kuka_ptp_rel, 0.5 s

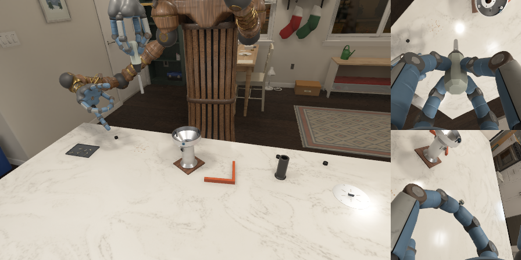R joints 90 50 -71 103 115 -82 29, 604 -396 1019, 32 87 -37, 94 -35 -1, 0, tips 0 -7 162, 131 0 169, 0 9 162, -131 0 168. L joints -3 114 -82 69 110 -105 -14, 622 -200 1288, 0 0 -100, 0 100 0, 27, tips 0 23 177, 23 0 177, 0 -24 178, -24 0 178. Torso joints 288. Base. Camera 1384 189 1434, -83 -18 -53, -19 98 -5

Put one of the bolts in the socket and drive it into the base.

R: PTP_REL {A1 2.28, A2 -14.38, A3 -1.54, A4 2.44, A5 5.35, A6 3.73, A7 -4.91}
L: PTP_REL {A1 -0.03, A2 -0.06, A3 -0.05, A4 0.01, A5 -0.04, A6 0.05, A7 0.01}
L: GRIP(12.5)
